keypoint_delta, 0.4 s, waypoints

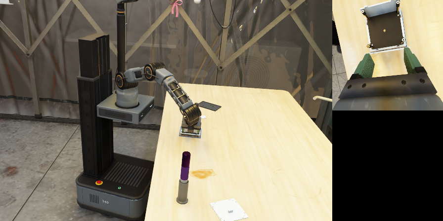R 177 785 1509, 8 78 62, 99 0 -13, 73. Base. Camera 1613, 2 41 91, 100 -5 0

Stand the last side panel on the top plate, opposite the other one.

R499506512506504496495503496 B500500500
